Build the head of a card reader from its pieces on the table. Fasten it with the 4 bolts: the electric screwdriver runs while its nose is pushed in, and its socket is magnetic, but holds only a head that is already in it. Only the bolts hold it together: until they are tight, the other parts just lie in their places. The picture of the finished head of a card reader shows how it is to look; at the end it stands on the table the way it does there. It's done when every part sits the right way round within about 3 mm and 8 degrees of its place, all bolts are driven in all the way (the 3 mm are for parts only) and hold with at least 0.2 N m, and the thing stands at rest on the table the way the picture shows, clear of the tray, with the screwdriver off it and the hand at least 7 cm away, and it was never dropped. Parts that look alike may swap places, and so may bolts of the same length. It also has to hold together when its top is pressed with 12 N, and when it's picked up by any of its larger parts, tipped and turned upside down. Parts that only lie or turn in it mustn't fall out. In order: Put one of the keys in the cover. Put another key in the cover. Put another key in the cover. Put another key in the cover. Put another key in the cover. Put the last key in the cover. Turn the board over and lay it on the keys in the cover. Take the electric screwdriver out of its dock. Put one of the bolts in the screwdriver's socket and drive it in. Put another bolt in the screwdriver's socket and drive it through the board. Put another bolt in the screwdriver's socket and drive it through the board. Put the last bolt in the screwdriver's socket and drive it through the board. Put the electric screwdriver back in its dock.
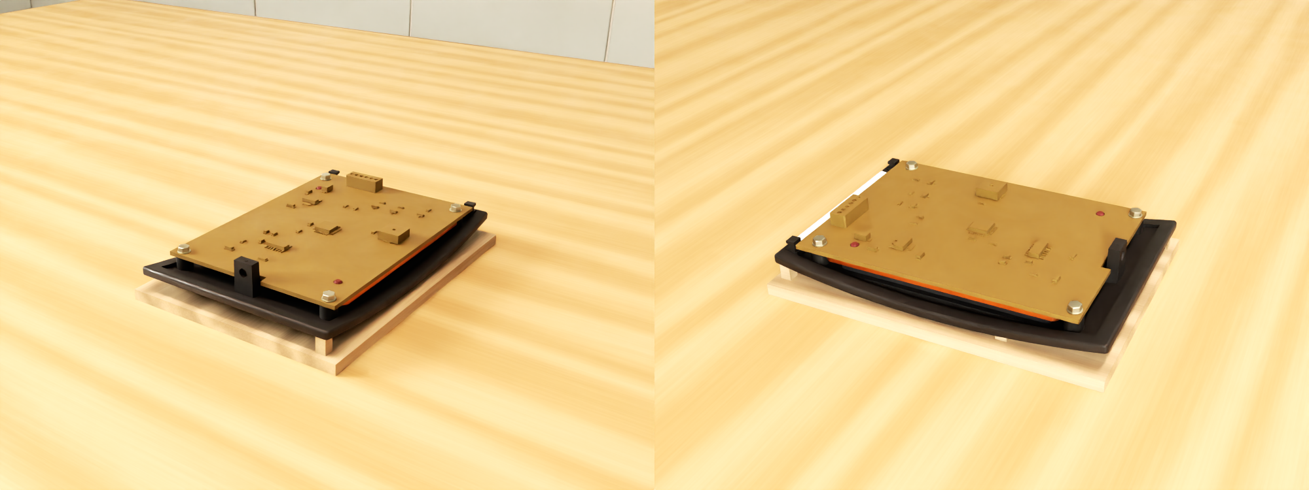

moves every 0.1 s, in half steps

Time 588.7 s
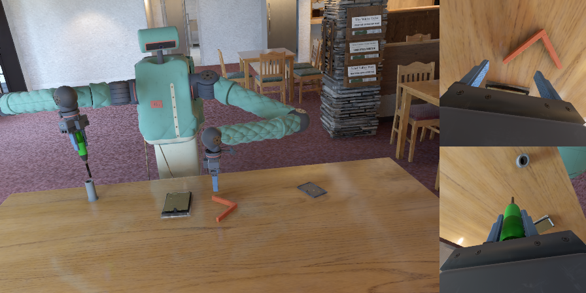C523 R350630589509599495547500588035e241593664 L486684588498600499506500400091e587642660

R578484442494500492500 L580492505500426500500
R580488447494500492500 L578494504500428500495
R582492449493500494500 L580494505500428500500e532484547
R586494450493500494500 L583496508500428500495
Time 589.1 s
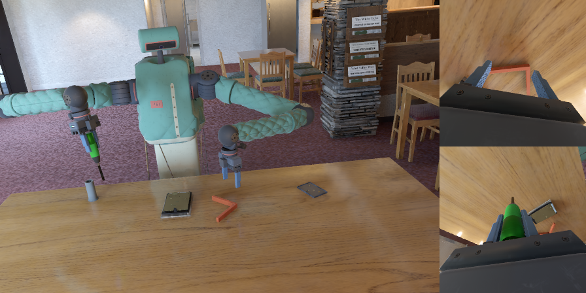C523 R368628577513599491547502589035e252592649 L504683588499600499558500418081e596639672

R589496453496500493500 L585498508500426500500
R588498457496502493500e562498431 L581500509502426501495
R587498461494500492500 L581496507502426501500e523486542
R586496465494500492500 L582496505501428498495
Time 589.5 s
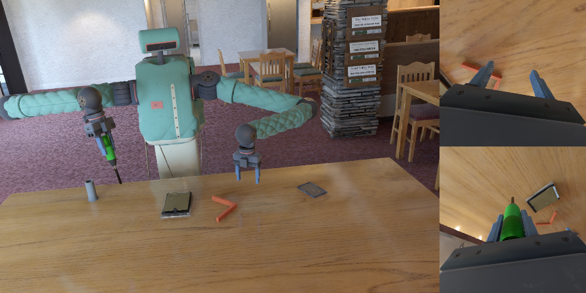C523 R387628567519598488547501588035e264591635 L521683590499600500592501461071e603635684

R589498466494500492500 L582496505499426498500
R590506470494500492500 L578500511500426500495
R591510473494500492500 L582498512500426500500
R588512476494500492500e565510448 L582500512500428500495
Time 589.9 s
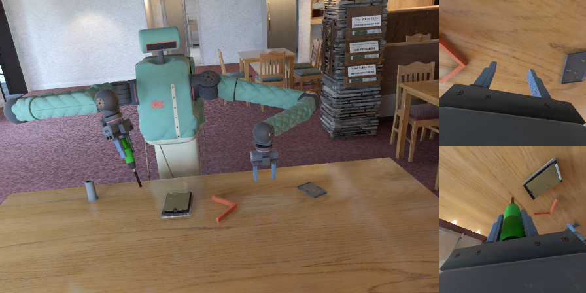C523 R407630560524596485547502588035e278591622 L539684591499600499599501515061e608630696

R589514482495500490500 L580500511500426500500
R591518489495500490500 L580500513500426500495
R593526496494500492500 L580502513501426498500
R590530506494500492500e569520458 L578502511501426498495
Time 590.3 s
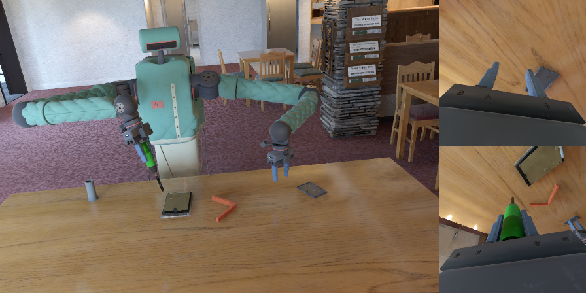C523 R427635558529594481547503588035e291594613 L557685593500600500576501566051e612625707

R584534519494500492500 L580504511500426500500
R567534528496500493500 L578504511498428499495
R546528528497500495500 L581508514499428498500
R525514522 L577510514501428498495
